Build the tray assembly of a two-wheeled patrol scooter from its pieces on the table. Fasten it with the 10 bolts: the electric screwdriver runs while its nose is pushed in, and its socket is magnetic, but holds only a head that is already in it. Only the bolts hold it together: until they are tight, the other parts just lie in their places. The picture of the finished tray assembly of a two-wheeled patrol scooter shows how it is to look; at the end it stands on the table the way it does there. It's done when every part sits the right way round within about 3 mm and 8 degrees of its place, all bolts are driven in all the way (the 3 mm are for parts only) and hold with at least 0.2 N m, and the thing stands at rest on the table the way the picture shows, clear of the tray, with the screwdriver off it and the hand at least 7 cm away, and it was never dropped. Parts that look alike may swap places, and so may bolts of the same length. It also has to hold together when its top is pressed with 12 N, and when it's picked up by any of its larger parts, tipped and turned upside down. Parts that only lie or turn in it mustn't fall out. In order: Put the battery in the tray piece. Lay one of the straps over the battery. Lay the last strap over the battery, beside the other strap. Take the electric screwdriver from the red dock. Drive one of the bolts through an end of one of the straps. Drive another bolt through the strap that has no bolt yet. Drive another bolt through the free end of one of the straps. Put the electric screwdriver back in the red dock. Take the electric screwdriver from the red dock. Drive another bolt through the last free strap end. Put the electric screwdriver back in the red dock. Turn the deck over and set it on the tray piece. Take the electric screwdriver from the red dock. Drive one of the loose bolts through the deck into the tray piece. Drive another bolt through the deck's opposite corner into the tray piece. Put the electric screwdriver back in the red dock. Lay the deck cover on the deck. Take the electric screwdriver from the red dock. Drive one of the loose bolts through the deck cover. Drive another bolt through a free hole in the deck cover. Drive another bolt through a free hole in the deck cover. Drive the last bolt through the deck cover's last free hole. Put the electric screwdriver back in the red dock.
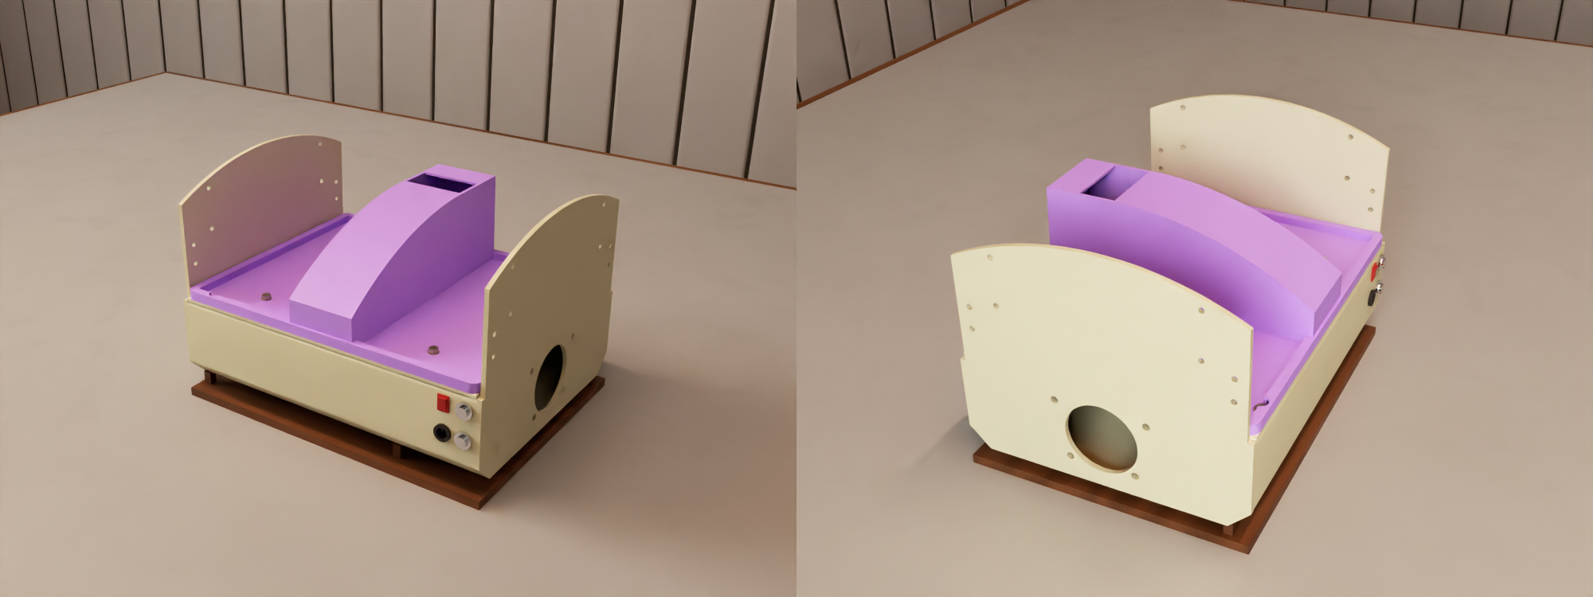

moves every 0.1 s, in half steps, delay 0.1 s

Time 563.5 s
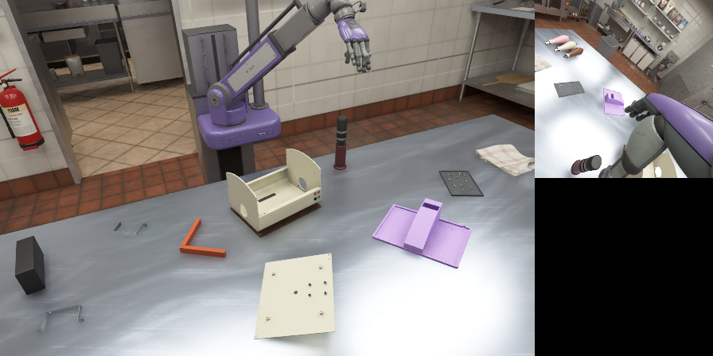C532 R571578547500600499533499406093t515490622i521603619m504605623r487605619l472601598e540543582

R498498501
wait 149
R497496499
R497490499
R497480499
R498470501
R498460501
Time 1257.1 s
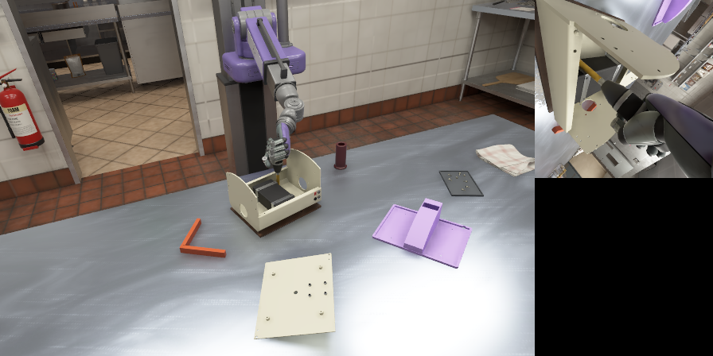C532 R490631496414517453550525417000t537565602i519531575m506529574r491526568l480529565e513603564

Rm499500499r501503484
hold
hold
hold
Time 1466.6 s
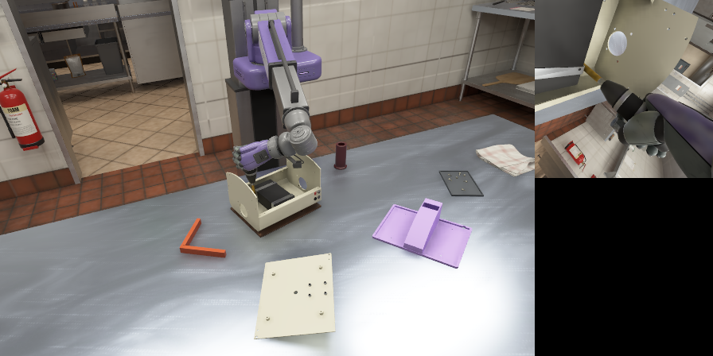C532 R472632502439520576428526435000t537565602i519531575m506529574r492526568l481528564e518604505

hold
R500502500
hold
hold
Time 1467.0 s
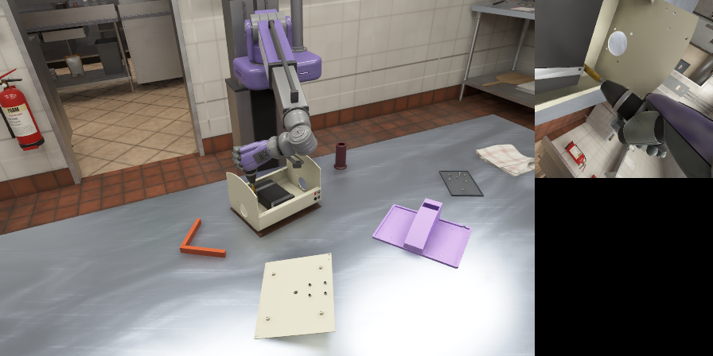C532 R472632502439520576428526435000t537565602i519531575m506529574r492526568l481528564e518603505

hold
Rm500500499
hold
R500500500
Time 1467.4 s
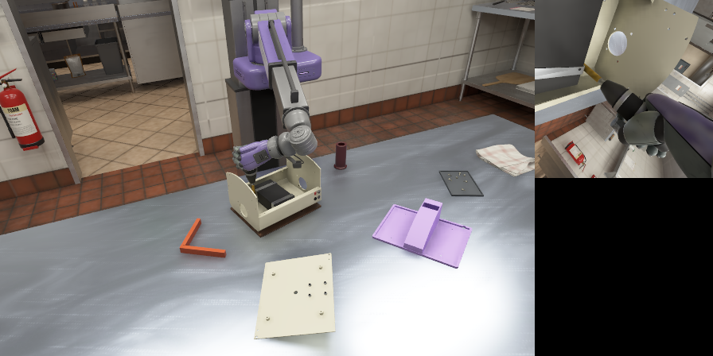C532 R472632502439520576428526435000t537565602i519531575m506529574r492526568l481528564e518604505

R500494500
R502492499
Rm499500499
R500498500
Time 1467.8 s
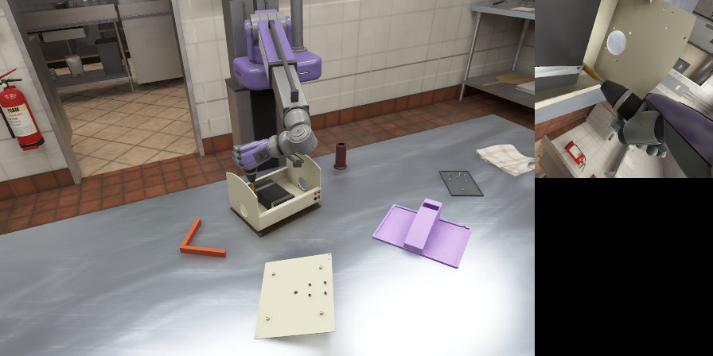C532 R472631501438519576428526436000t537565602i519531575m506529574r492526568l481528564e519603505

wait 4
Rm501500498
hold
hold
hold
Rm500500499
R500496500
R500494500
R498490501
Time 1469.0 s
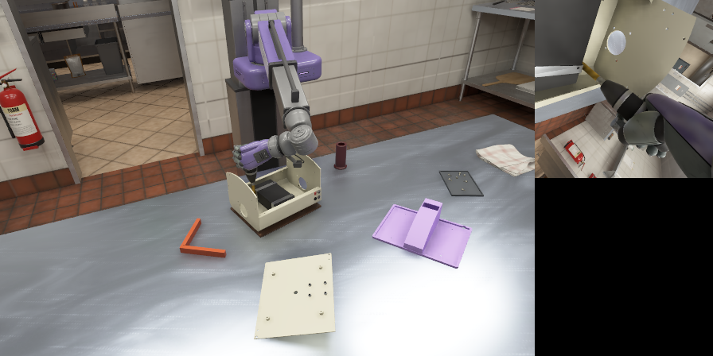C532 R473630501438519577428526436000t537565602i519531575m506529574r492526568l481528564e519603505

R496484499
R495478497
R492474496
R490474495
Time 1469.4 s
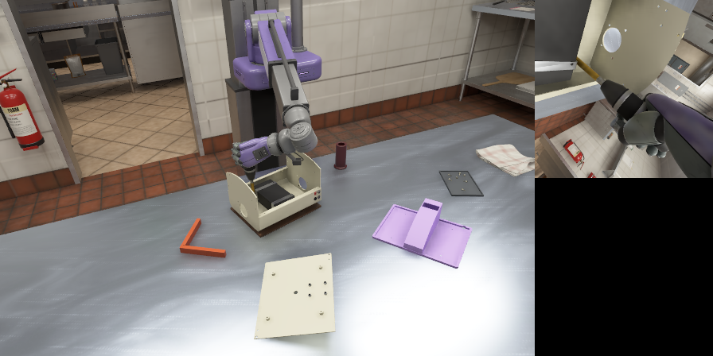C532 R472627501438518577428526436000t537565602i519531575m506529574r492526568l481528564e518600504

R490476495
R492480496
R495486497
hold
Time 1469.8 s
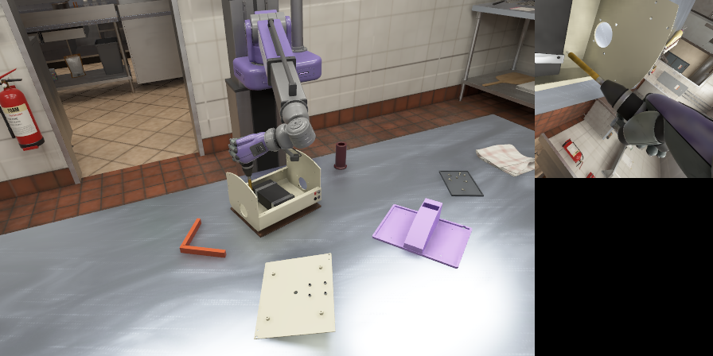C532 R470623499438518577428526436000t537565602i519531575m506529574r492526568l481528564e517597503

hold
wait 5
Rm499500499
hold
hold
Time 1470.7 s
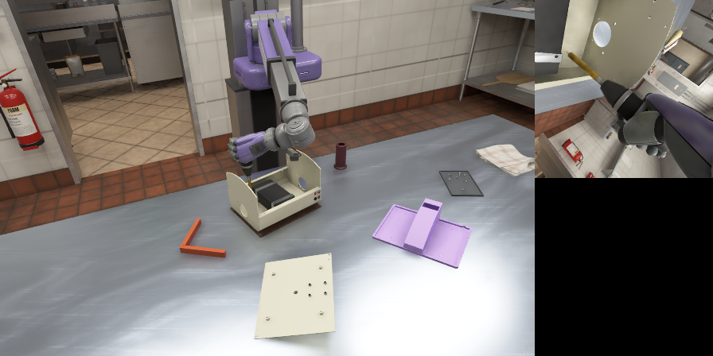C532 R470623499438518577428526436000t537565602i519531575m505529574r492526568l481528564e517597503

hold
hold
Rm501500499
hold
hold
hold
hold
hold
Ri500499477
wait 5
Rm500499498
hold
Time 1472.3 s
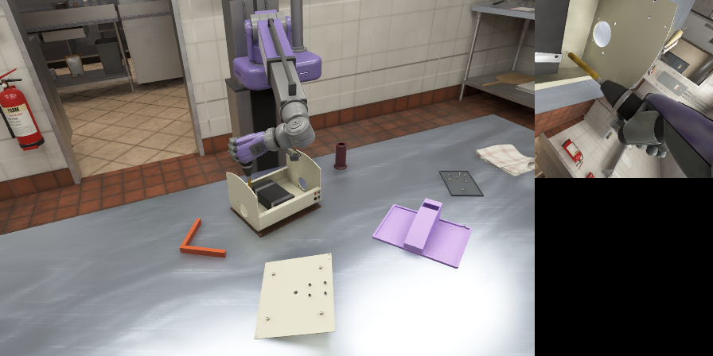C532 R470623499438518577428526436000t537565602i519531575m506528574r492526568l481528564e517597503

hold
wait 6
Ri501499477m499500499
hold
hold
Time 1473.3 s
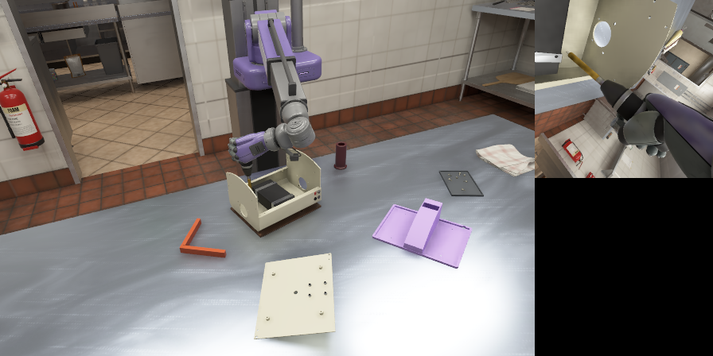C532 R470623499438518577428526436000t537565602i519531575m505529574r492526568l481528564e517597503

hold
hold
Rm501500499
hold
hold
hold
Rm500501499
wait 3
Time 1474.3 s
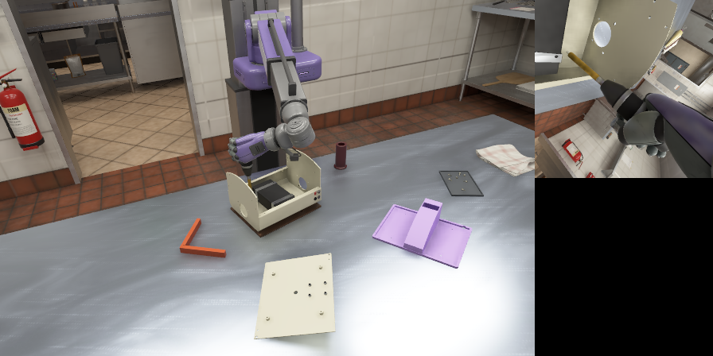C532 R470623499438518577428526436000t537565602i519531575m506529574r492526568l481528564e517597503

hold
hold
Rm500500498
hold
Rm500499498
hold
hold
hold
Rm500500499
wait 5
Ri500499477
hold
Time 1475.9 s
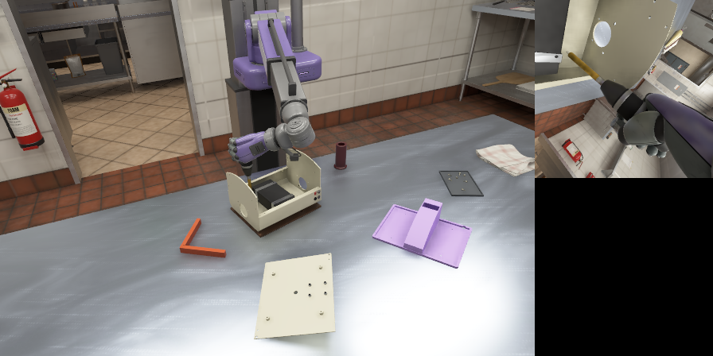C532 R470623499438518577428526436000t537565602i519531575m506529574r492526568l481528564e517597503

hold
hold
Rr499502484
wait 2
R499500503
R501502504
R504504505
R506506506
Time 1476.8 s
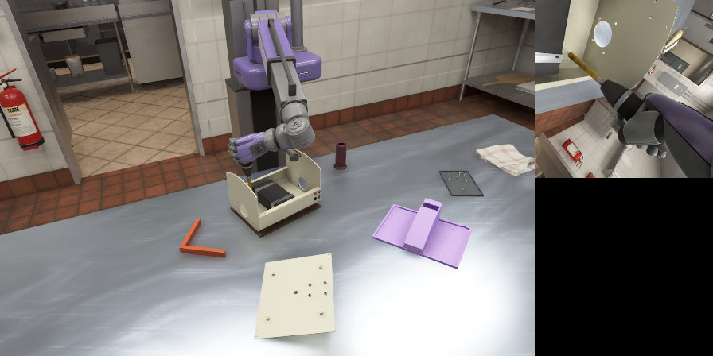C532 R470624500438518577428526436000t537565602i519531575m506529574r491526568l481528564e517598503

R504506507r500503484
R504506507
R506506506
R506506506
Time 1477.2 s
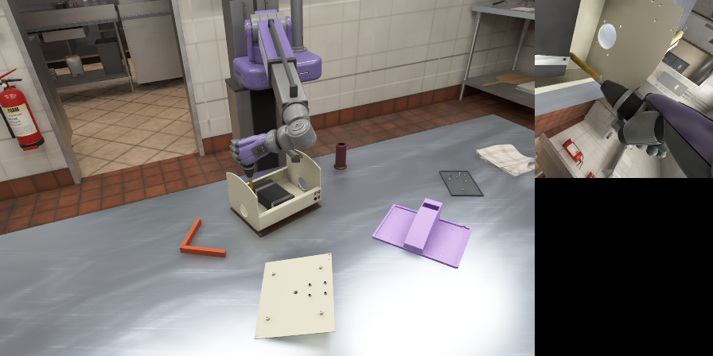C532 R472626501438518577428526436000t537565602i519531575m506529574r492526568l481528564e518599504

R504508505i501499477
R501508504
R501508504
R501508504
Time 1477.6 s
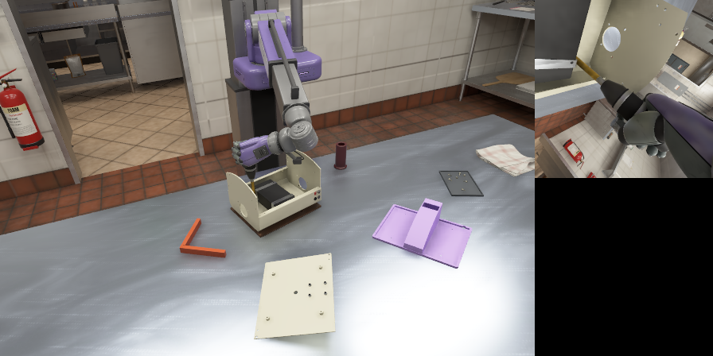C532 R472628501438518577428526436000t537565602i519531575m506529574r492526568l481528564e519601505

R501506502
R499506503
R498506501
R498506501
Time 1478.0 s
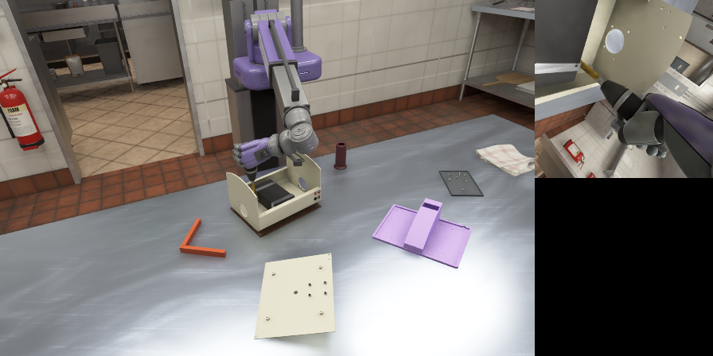C532 R473629501438518577428526436000t537565602i519531575m506529574r492526568l481528564e519602505

R499496503
hold
hold
hold
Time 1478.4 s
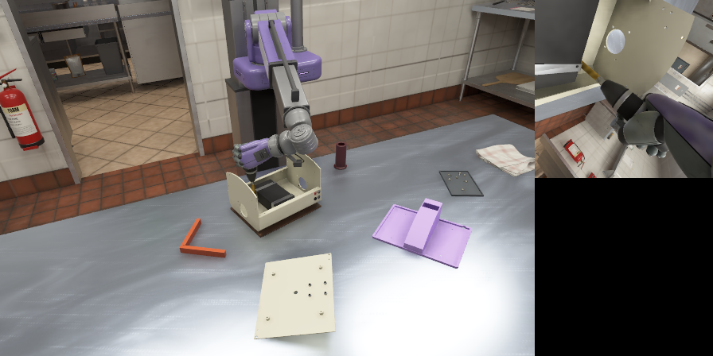C532 R473630501438518577428526436000t537565602i519531575m506529574r492526568l481528564e519602505

hold
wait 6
R501498502
hold
hold
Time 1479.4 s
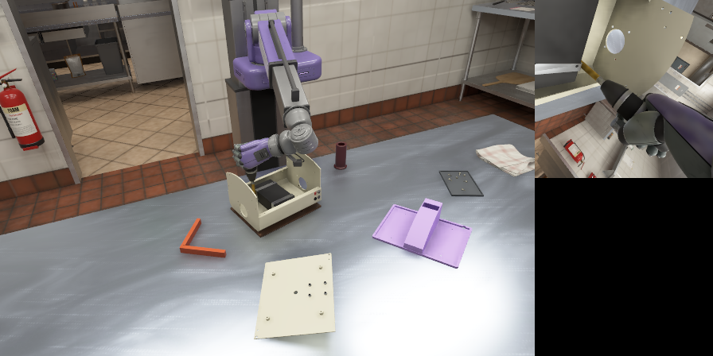C532 R473630501438518577428526436000t537565602i519531575m506529574r492526568l481528564e519602505

R499498504
R499500504
R497500503
hold
